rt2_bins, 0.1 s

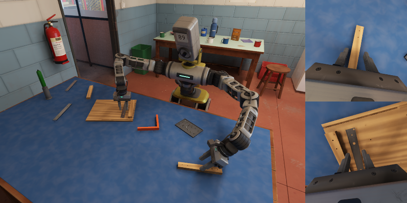R 407 -320 40, 0 0 -100, 45 -89 0, 36. L 611 276 47, 18 -55 -82, -95 -31 0, 47. Base. Camera 1175 317 734, -74 -39 -55, -47 88 -1

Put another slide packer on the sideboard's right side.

0 128 127 138 128 128 128 173 128 126 122 133 131 128 147 128 128 128
